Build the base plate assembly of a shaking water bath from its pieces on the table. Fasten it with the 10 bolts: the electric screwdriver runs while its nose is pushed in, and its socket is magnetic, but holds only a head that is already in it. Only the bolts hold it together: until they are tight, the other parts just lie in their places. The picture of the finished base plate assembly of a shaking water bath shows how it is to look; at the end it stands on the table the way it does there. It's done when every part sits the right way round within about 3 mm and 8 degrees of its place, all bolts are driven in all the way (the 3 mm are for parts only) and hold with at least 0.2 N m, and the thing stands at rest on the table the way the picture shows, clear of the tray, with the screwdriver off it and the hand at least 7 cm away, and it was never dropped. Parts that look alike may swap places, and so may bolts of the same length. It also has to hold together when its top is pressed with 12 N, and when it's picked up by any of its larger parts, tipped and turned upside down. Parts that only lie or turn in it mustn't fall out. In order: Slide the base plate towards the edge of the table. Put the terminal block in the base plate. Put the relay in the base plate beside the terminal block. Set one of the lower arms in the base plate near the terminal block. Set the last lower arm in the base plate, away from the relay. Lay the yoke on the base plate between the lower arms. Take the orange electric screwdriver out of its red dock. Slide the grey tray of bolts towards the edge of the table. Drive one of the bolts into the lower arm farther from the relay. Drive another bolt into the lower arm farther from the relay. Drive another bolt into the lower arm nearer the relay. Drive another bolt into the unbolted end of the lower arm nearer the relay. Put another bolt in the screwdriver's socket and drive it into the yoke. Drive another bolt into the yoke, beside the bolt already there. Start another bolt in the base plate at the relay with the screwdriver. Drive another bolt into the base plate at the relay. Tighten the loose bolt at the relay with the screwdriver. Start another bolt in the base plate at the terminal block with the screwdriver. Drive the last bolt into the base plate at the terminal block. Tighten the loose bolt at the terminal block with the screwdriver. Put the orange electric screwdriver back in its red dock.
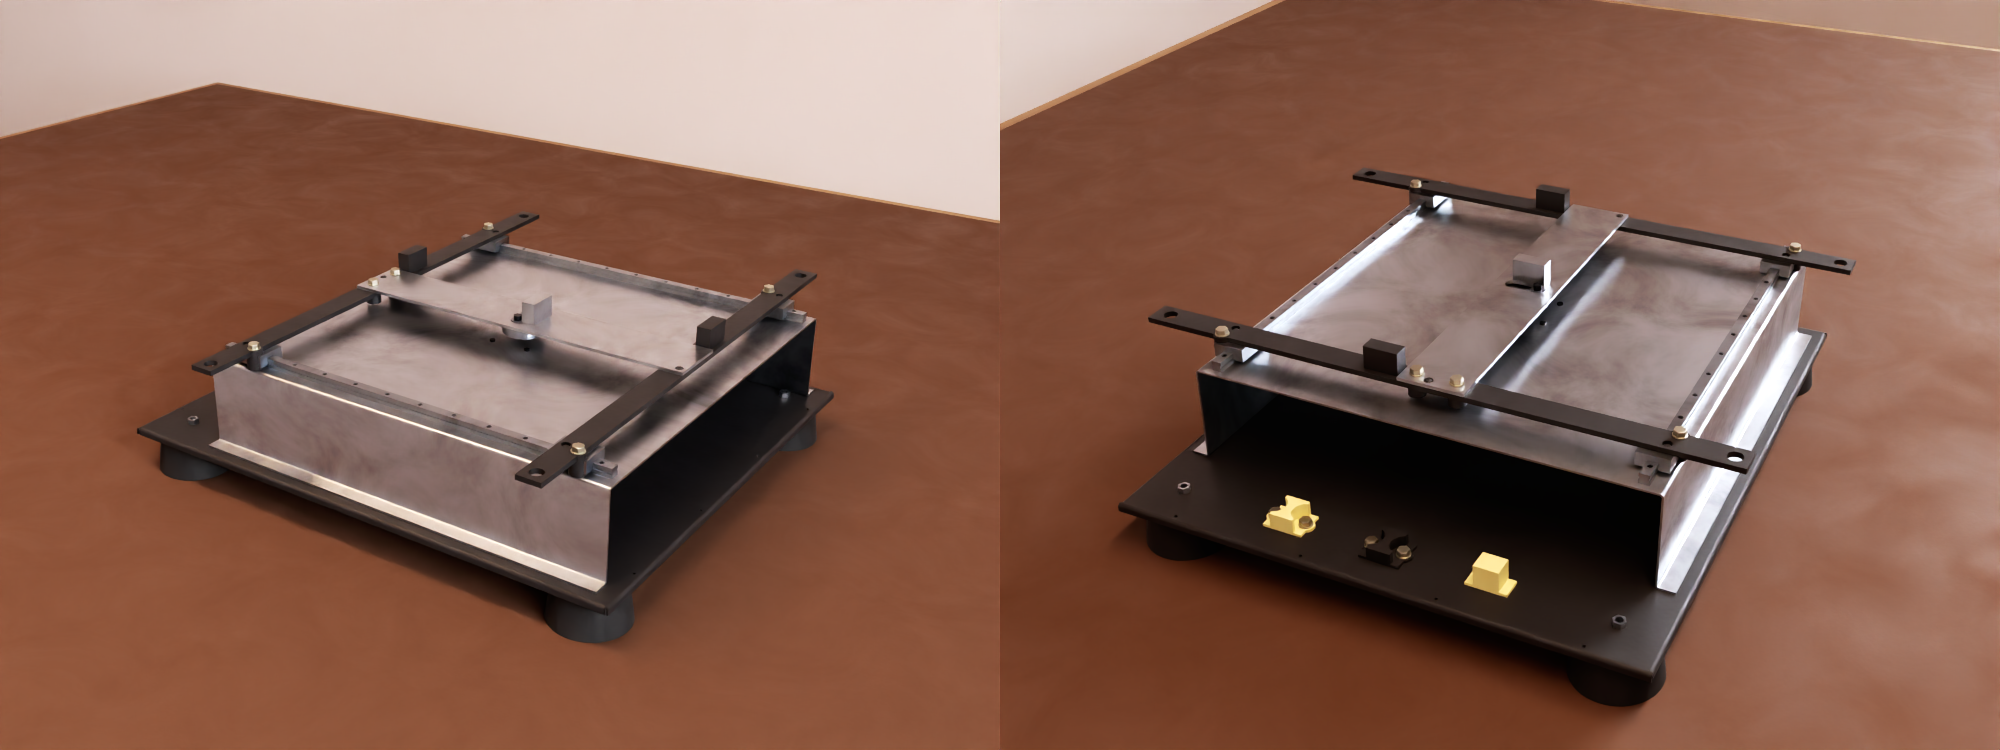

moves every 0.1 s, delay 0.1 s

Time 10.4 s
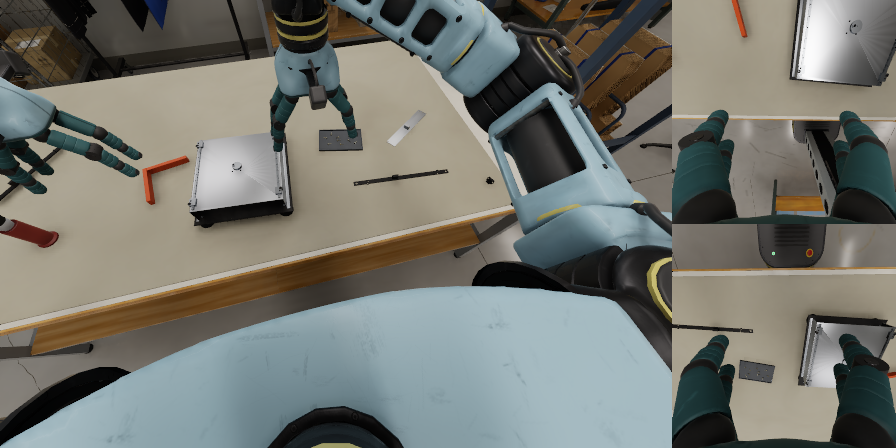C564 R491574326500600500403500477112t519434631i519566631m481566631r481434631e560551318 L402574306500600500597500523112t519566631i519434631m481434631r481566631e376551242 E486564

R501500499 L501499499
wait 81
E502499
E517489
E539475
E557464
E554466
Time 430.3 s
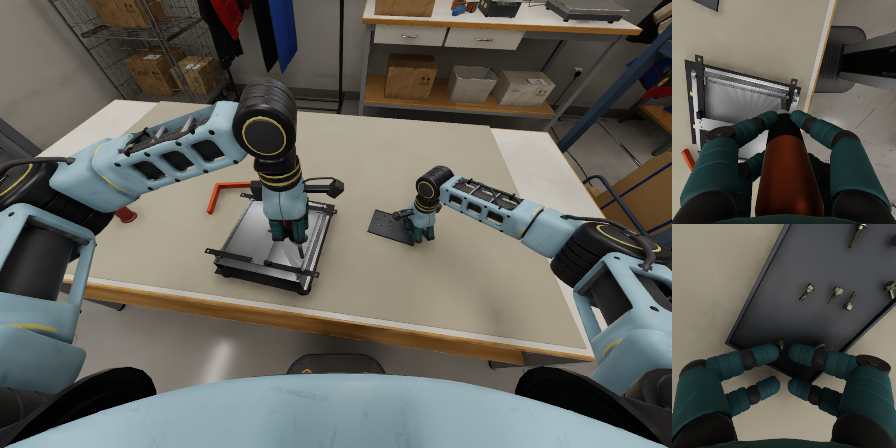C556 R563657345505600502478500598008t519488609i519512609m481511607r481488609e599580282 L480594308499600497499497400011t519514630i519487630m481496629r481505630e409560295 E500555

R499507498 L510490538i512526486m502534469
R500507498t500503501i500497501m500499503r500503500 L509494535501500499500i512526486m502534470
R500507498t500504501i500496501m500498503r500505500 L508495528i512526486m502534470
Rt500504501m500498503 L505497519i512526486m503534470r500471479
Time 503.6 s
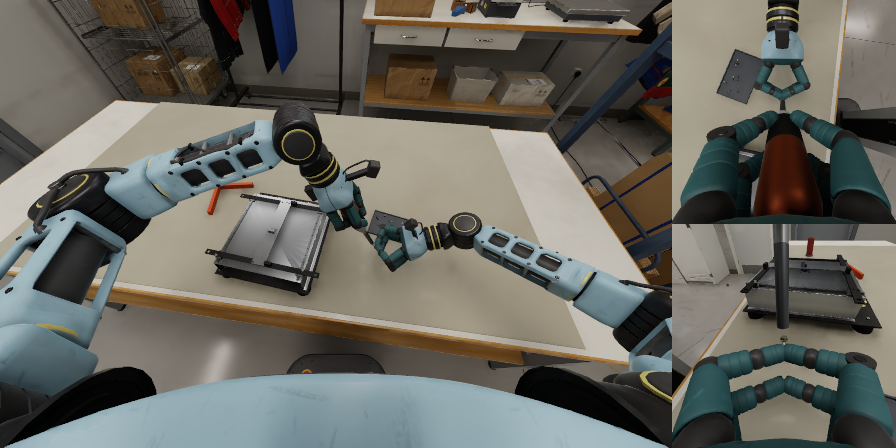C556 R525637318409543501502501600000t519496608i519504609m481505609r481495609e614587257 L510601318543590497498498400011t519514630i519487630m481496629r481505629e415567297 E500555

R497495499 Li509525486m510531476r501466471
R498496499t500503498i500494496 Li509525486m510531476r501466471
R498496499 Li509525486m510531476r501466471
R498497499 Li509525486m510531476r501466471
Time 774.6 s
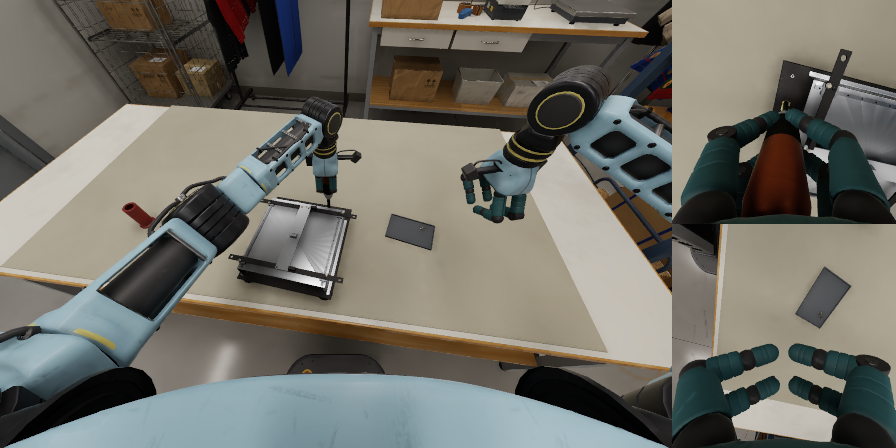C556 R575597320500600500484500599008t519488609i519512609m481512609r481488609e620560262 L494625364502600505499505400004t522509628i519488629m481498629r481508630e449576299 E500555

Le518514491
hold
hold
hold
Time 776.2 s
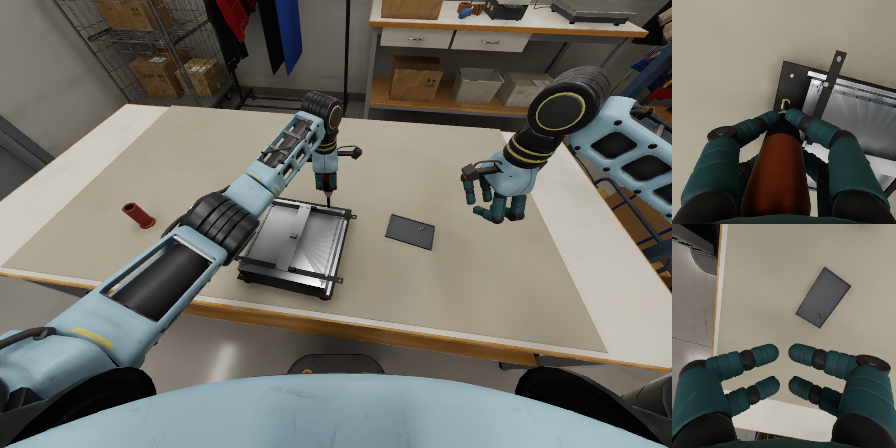C556 R575597320500600500484500599008t519488609i519512609m481512609r481488609e620560261 L494622364502600505499505400004t522509628i519488630m481498629r481508630e454579297 E500555

hold
hold
hold
hold
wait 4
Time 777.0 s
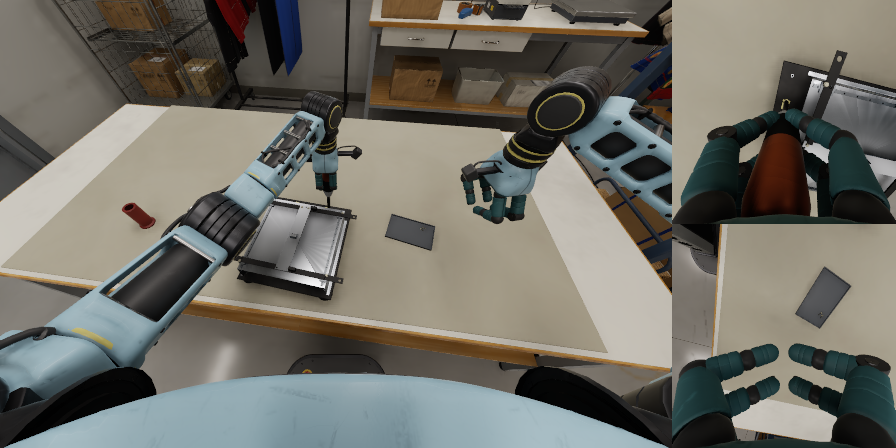C556 R575597320500600500484500599008t519488609i519512609m481512609r481488609e620560261 L494622364502600505499505400004t522509628i519488630m481498629r481508630e454579297 E500555

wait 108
R499501500 L499496498
R500506503 L499491498
R500514507500502500500 L499484497
R502524513500504500500 L499474497
R502534519501506500500 L498465496
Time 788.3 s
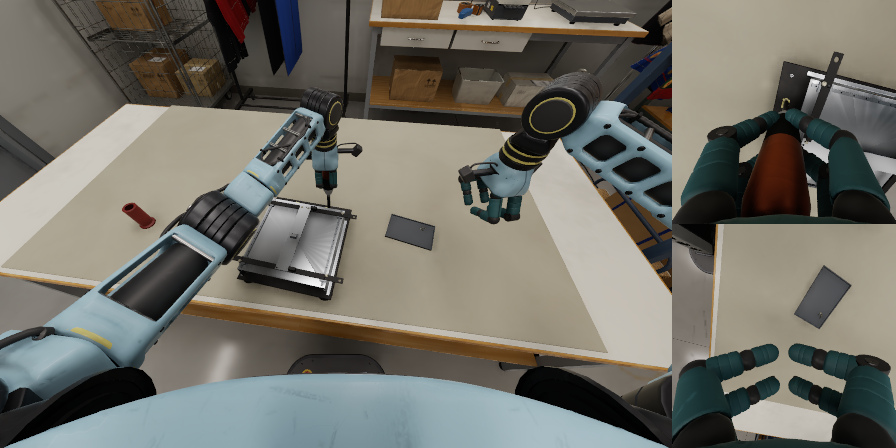C556 R575600322500600500485500599008t519488609i519512609m481512609r481488609e620561262 L494619364502600505499505400004t522509628i519488630m481498629r481508630e454578297 E500555

R502544524501507500500 L497455496
R502550526501508500500 L496452493
R502553528501508499500 L496454487
R502552529501508499500 L495462479500500500500e484493505
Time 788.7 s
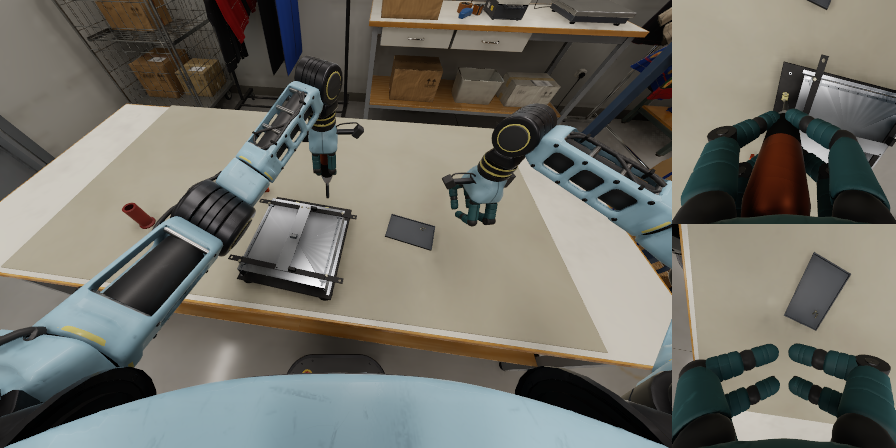C556 R577615331500600499493501600008t519488609i519512609m481512609r481488609e618565265 L493604363502600505499505400004t522509628i519488629m481498629r481508630e453574298 E500555

R501550529501508499500 L493472468e464495506
R500549529502508500500e481517520 L489483459e451495505
R500549528502507500500 L487492451e448497501
R500548525502507500500 L485497446e450498497
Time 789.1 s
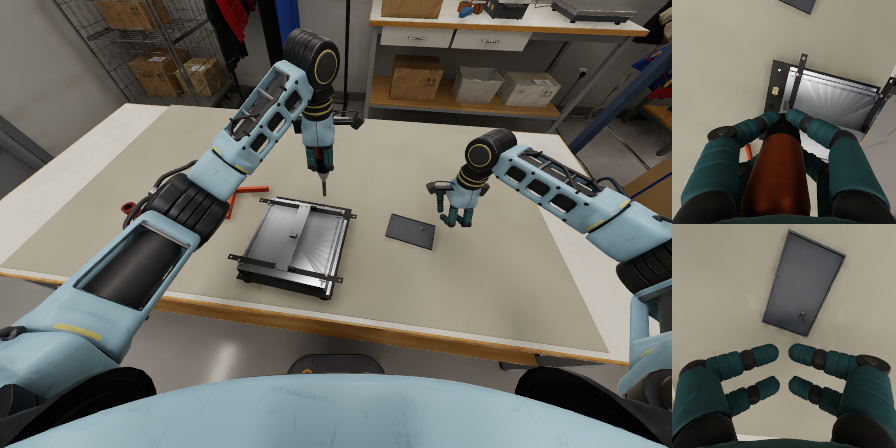C556 R577633341500600499503501600008t519488609i519512609m481512609r481488609e612572272 L491595352502600507499507400005t522509628i519488629m481498629r481508630e443573300 E500555

R500546519502506499500 L484498441e453498494
R500540513502505499500 L485497442e459497493
R500535506 L488496449e468497493
R501528502 L491496460e478496495
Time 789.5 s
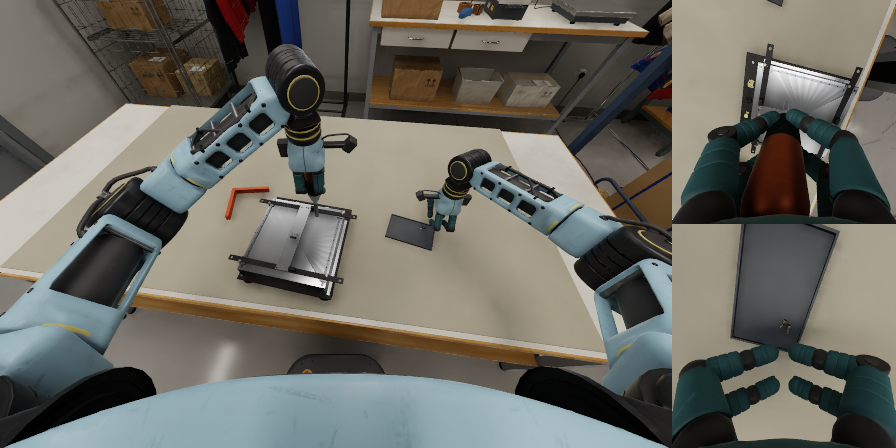C556 R578650348500600499510501599008t519488609i519512609m481512609r481488609e604579278 L486594331502600507499507400005t522509628i519489629m481498629r481508630e423573298 E500555

R501521500 L494496473
R502513500 L496498483e491495499
hold
hold
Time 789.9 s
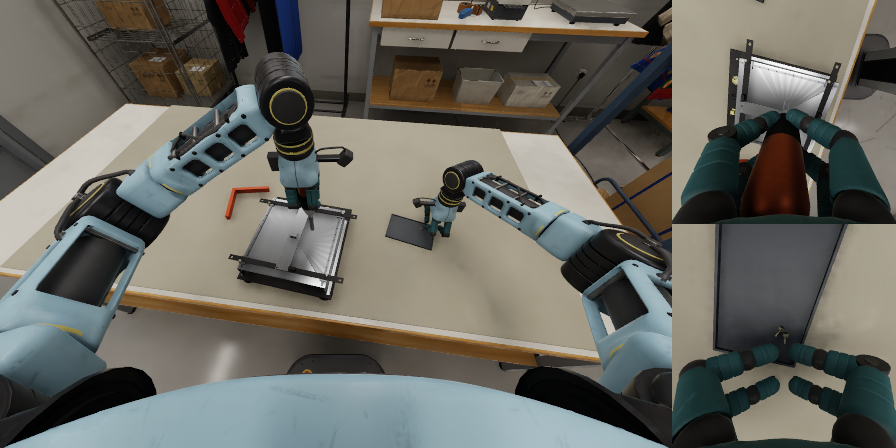C556 R578656349500600500510500599008t519488609i519512609m481512609r481488609e602580279 L485593325502600506499506400005t522509628i519489629m481498629r481508630e419572297 E500555

L499498498
hold
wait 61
R499500499
R499502499500500499500
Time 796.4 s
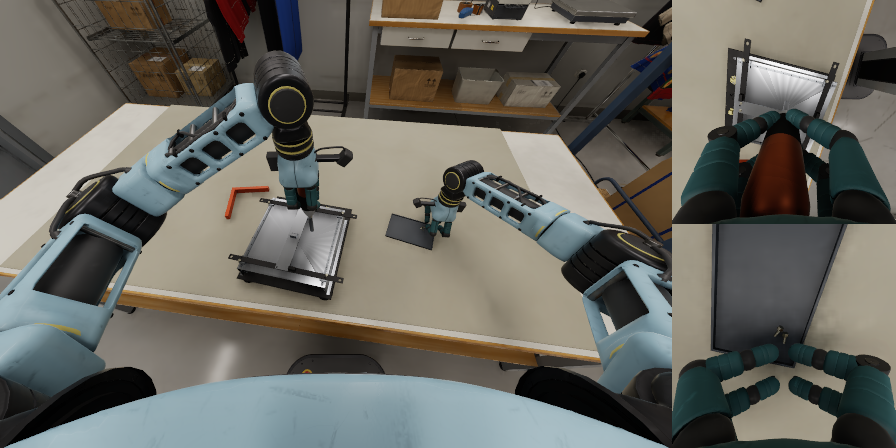C556 R579656349501600500510500599008t519488609i519512609m481512609r481488609e603581278 L485593324502600505499505400005t522509628i519489629m481498629r481508630e419571297 E500555

R499505499500498498500
R500509499500497497500
R500511500500495497500
R499511500500496497500
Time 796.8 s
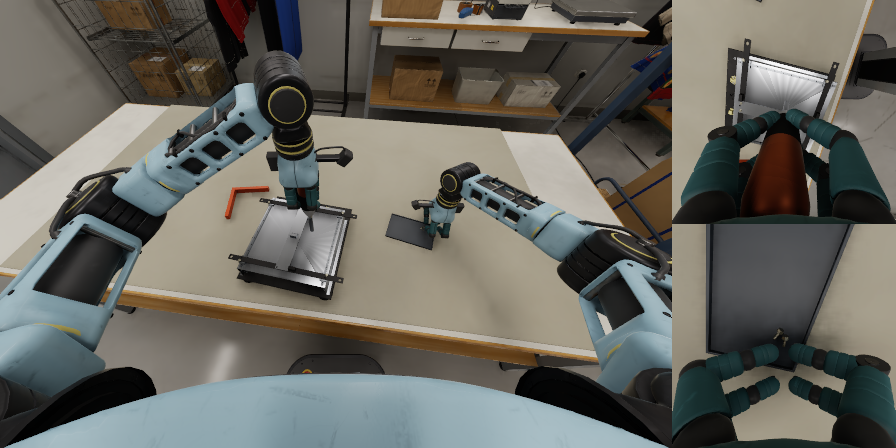C556 R579658349503600500508500600008t519488609i519512609m481512609r481488609e602581279 L485593324502600505499505400005t522509628i519489629m481498629r481508630e419571297 E500555

R499509500
R499506499500499498500
R499505498m500501502
Rm500502503
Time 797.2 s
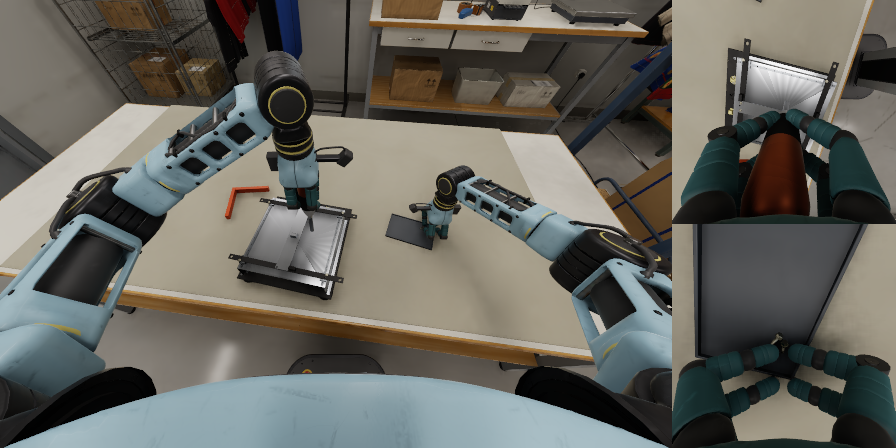C556 R579661350506600500505499600007t519488608i519511608m481511607r481488609e600582281 L485593324502600505499506400005t522509628i519489629m481498629r481508630e419571298 E500555

Ri500501501
Rm500502504
Rt500499501
Ri500502501m500503505
Rt500499502i500502502
Rm500504506
hold
Ri500502502m500504506
Rm500505507
hold
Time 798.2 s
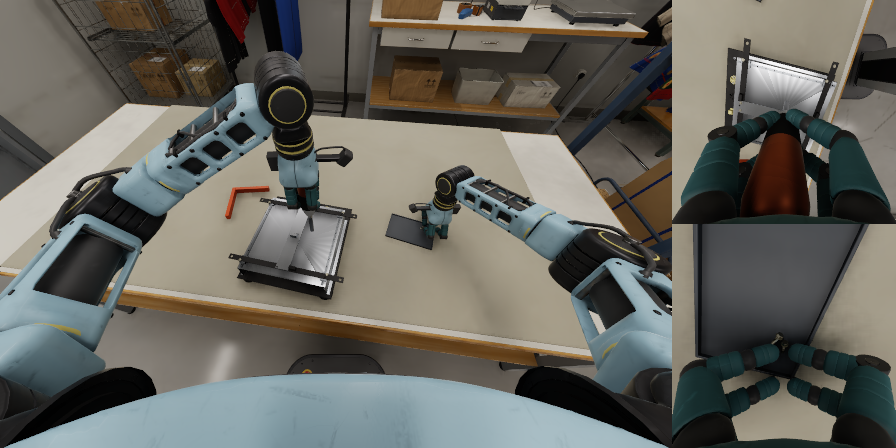C556 R579660350506600500505499600007t519488609i519512609m481510608r481488609e600582281 L485593325502600505499505400005t522509628i519489629m481498629r481508630e419571298 E500555

hold
R500506498m500506507
R500507498
R500508499m500507507
Rm500507508
R500509499t500505501i500496501m500498504r500505500
Rt500505500i500495500m500497502
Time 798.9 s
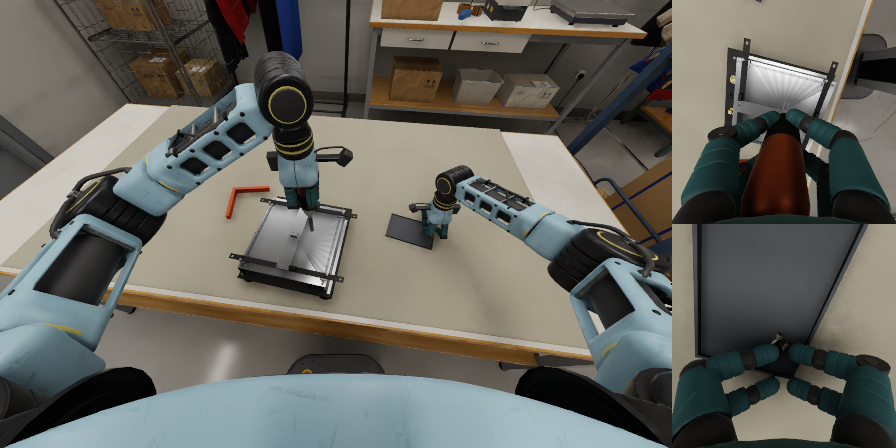C555 R579661350506600501505499600007t519488609i519512609m481510608r481488609e600583281 L485593325502600506499506400005t522509628i519489629m481498629r481508630e419571298 E500555

Rt500505500i500495500m500497502r500505500
R500507497t500504501i500496501m500497503r500505500
Ri500497501m500498503r500505500
Rt500501499i500498498m500499500r500504497
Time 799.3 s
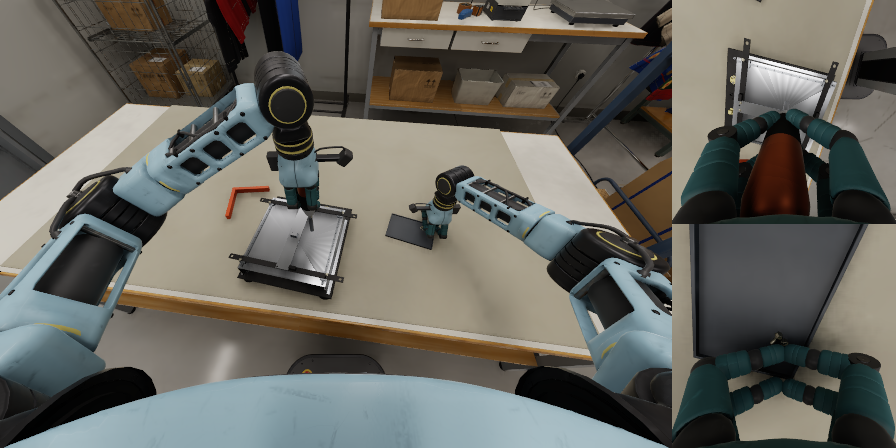C555 R579661350506600500505499600000t519495608i519506608m481505606r481492609e599583281 L485593325502600505499505400005t522509628i519489629m481498629r481508630e419571298 E500555

R500505498t500500499i500498498
hold
R500503498m500500501r500503498
Ri500498500
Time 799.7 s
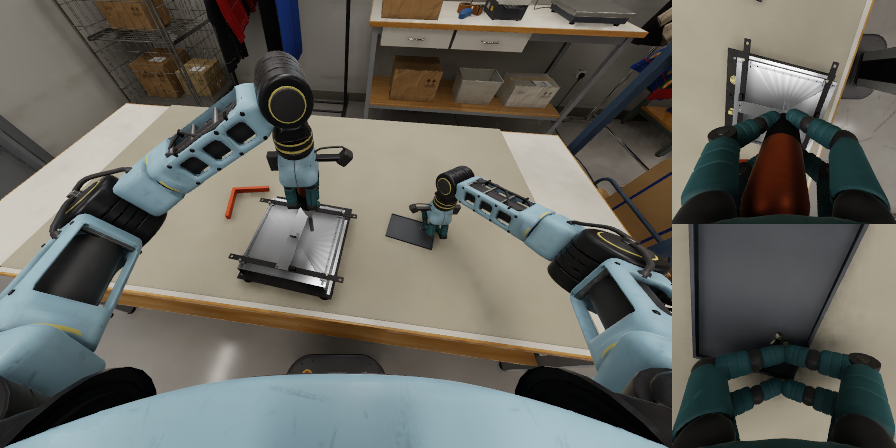C556 R579661350506600500505500600000t519495607i519506607m481505605r481492608e599583281 L485593325502600505499505400005t522509628i519489629m481498629r481508630e419571298 E500555

R500502498m500500502
hold
R499501498
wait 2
R500501499
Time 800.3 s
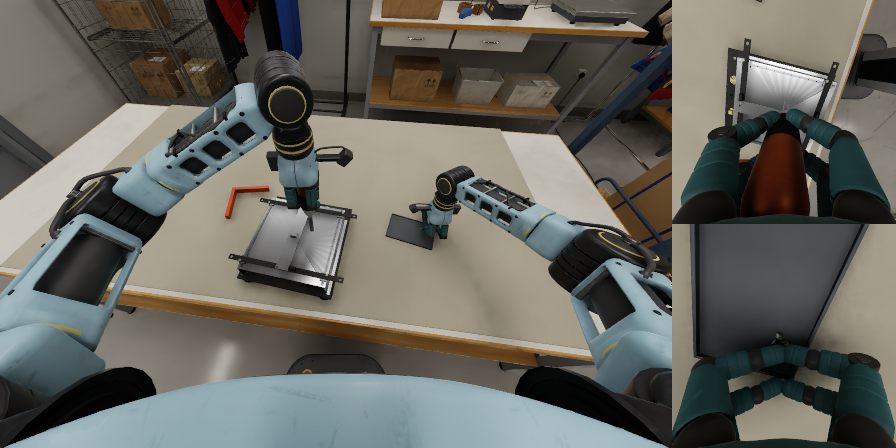C556 R579661349506600500505500600000t519495607i519506607m481505606r481492608e600582280 L485593324502600505499505400005t522509628i519489629m481498629r481508630e419571297 E500555

hold
R500500499
Rm500499501r500504498
R500499499t500501500
Ri500498499
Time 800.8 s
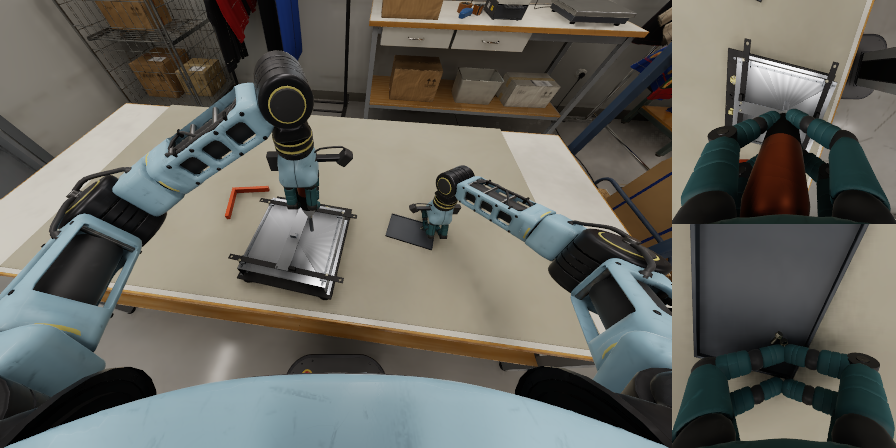C556 R579661349506600500505500600000t519495608i519505608m481505606r481492609e600582280 L485593324502600505499505400005t522509628i519489629m481498629r481508630e419571297 E500555

R500498498
R500498498i500497498
R500498498t500502499m500498499r500505497
Ri500496498m500497499
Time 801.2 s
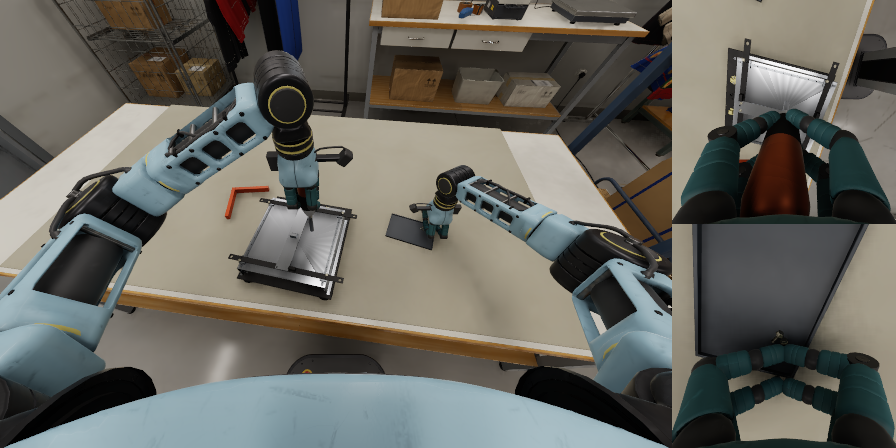C556 R579660349506600500505500600000t519495608i519505608m481505607r481493609e600582280 L485593324502600505499505400005t522509628i519489629m481498629r481508630e419571297 E500555

Rt500503498i500495497m500496498r500506496
hold
Rt500504497i500494496m500495497r500507495
Rr500508494
Rt500505496i500493495m500494496
Rr500508493
Rt500506496i500492494m500493495r500509493
Ri500491493r500509492
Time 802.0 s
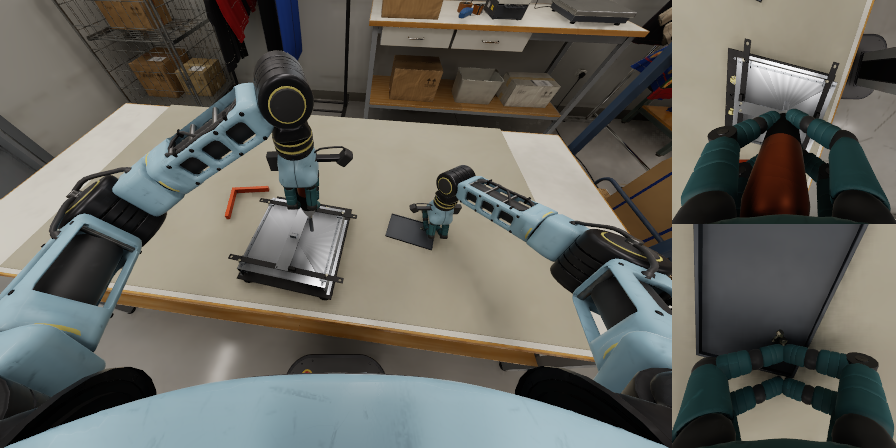C556 R579660349506600500505500600000t519495608i519505608m481504607r481494609e600582280 L485593324502600505499505400005t522509628i519489629m481498629r481508630e419571297 E500555

R500498499t500506495m500492495r500510492
R500496499t500507494i500490492m500491494r500511491
R500493499
R499489499i500489492
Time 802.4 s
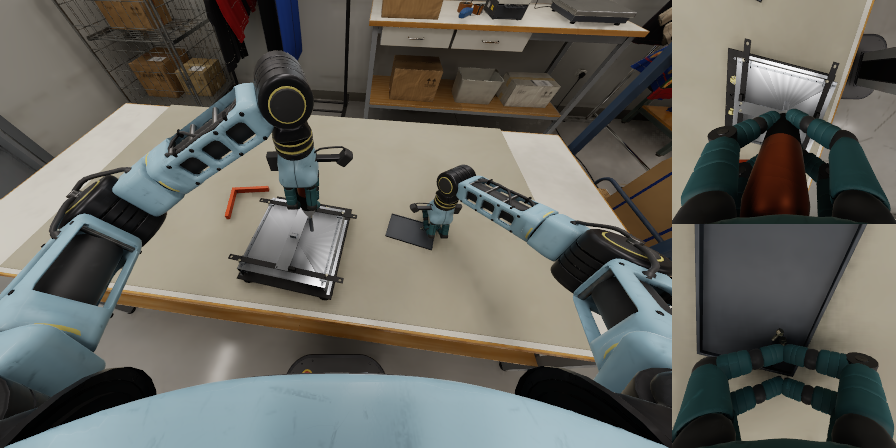C556 R579659349506600500505500600000t519495609i519505608m481504606r481494609e600582280 L485593324502600505499505400005t522509628i519489629m481498629r481508630e419571297 E500555

R499485499i500490492
R499484499i500490493
R499485498t500507495m500492495r500510492
R499489498i500491493
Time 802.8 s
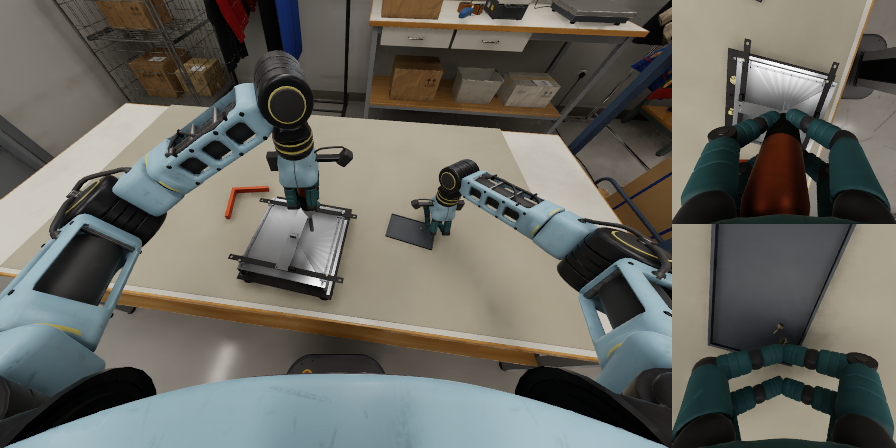C556 R579655349506600500505500600000t519495609i519505608m481504606r481494609e602580279 L485593324502600505499505400005t522509628i519489629m481498629r481508630e419571297 E500555

R499492499
Rm500493495
hold
hold
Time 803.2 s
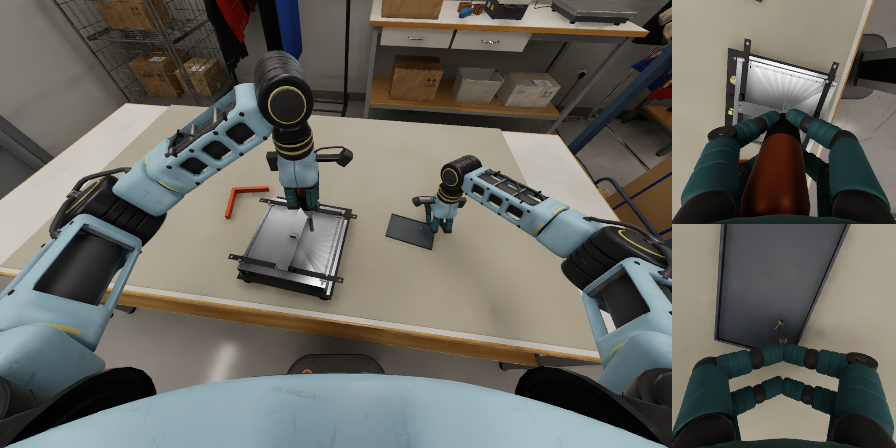C556 R579653349506600500505500600000t519495609i519505608m481504607r481494609e602580279 L485593324502600505499505400005t522509628i519489629m481498629r481508630e419571297 E500555

hold
hold
hold
hold
hold
hold
hold
hold
Ri500491493
hold
Ri500491494
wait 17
Rt500507494
R499500498500500501500i500492494
R499503496
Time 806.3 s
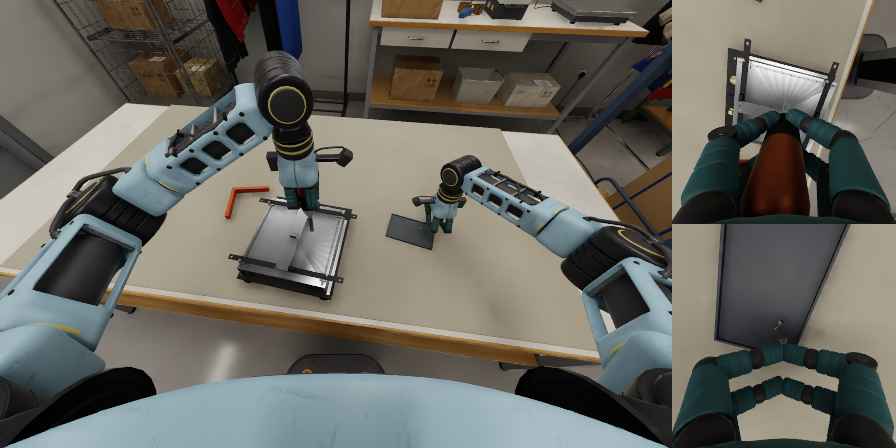C556 R579653349506600500505500600000t519495609i519505608m481504607r481494609e602580279 L485593324502600505499505400005t522509628i519489629m481498629r481508630e419571297 E500555

R499508494500500503500
R499513492501500504500
R499516492501500504500
R499516493501500503500
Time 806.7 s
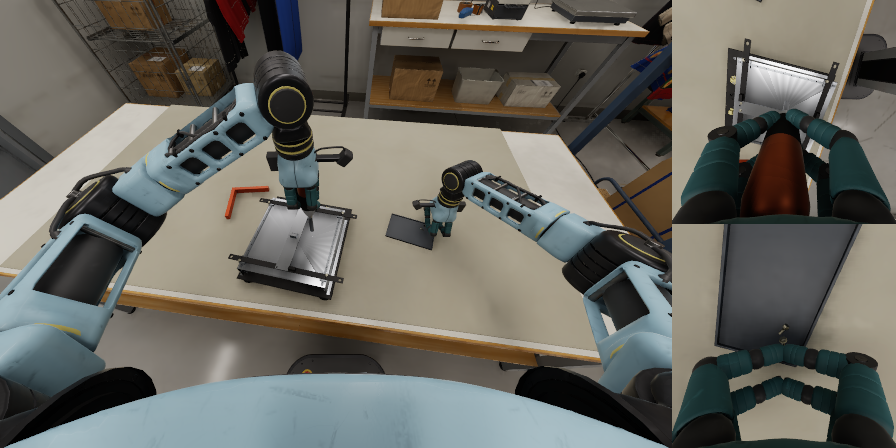C556 R579656347502600500505500600000t519495609i519505608m481504607r481494609e603581278 L485593324502600505499505400005t522509628i519489629m481498629r481508630e419571297 E500555

R499512496500500502500
R500508497
Rt500503497i500496497m500496498r500505496
Rt500500501i500499500m500499500r500499500
